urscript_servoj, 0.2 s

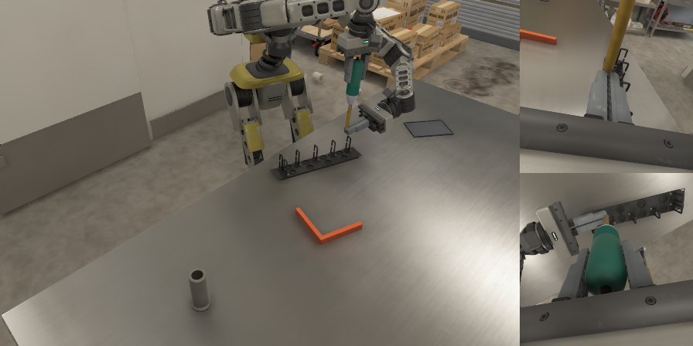R joints 109 4 -89 59 -76 102 56, 505 2 1069, 1 0 -100, 1 -100 0, 36. L joints 51 34 -61 78 -48 52 -82, 502 13 889, 3 -97 -24, -100 -3 0, 2. Torso joints 364. Base. Camera 1400 -678 1590, -72 32 -62, 40 92 0
servoj([1.8967, 0.0663, -1.5458, 1.0223, -1.3199, 1.7745, 0.9793]) # right
rq_move(172) # right
servoj([0.8863, 0.5884, -1.0670, 1.3619, -0.8306, 0.9102, -1.4321]) # left
rq_move(251) # left
set_torso([0.364])
set_base([0.000, 0.000, 0.0000])

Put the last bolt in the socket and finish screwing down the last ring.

servoj([1.8911, 0.0726, -1.5477, 1.0374, -1.3221, 1.7673, 0.9870]) # right
rq_move(195) # right
servoj([0.8858, 0.5888, -1.0669, 1.3629, -0.8305, 0.9100, -1.4324]) # left
rq_move(255) # left
set_base([0.000, 0.000, 0.0001])
